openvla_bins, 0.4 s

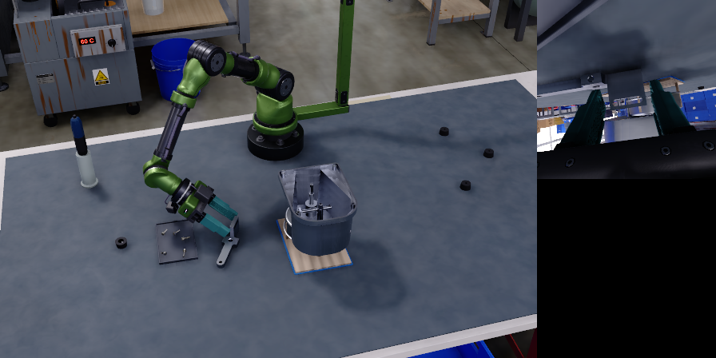R -104 111 1749, 80 57 18, 26 -61 75, 54. Camera 1209, -2 -78 -62

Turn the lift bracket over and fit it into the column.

132 130 129 128 128 128 38
